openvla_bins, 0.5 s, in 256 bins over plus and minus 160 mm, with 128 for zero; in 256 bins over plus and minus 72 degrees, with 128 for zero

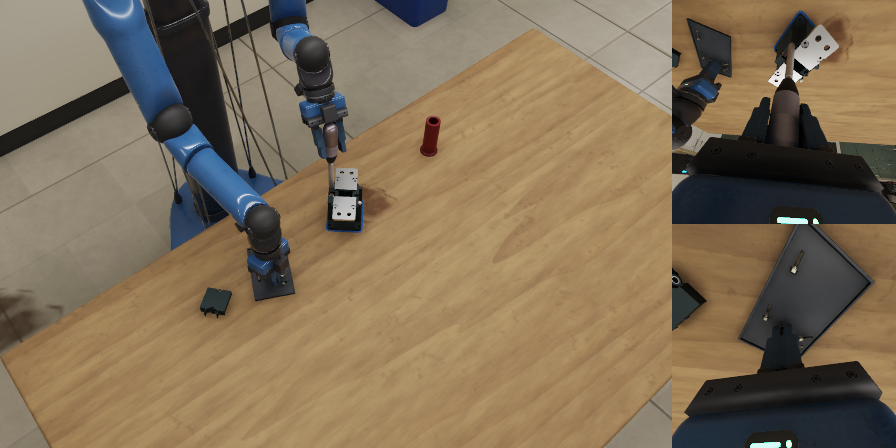R -150 130 1560, 2 59 81, 57 -67 48, 3. L -9 -172 1515, 19 87 46, 91 -33 24, 39. Base. Camera 1359, -1 -58 -81

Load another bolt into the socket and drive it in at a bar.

129 112 107 131 134 130 0 127 117 112 128 128 128 3 128 128 128
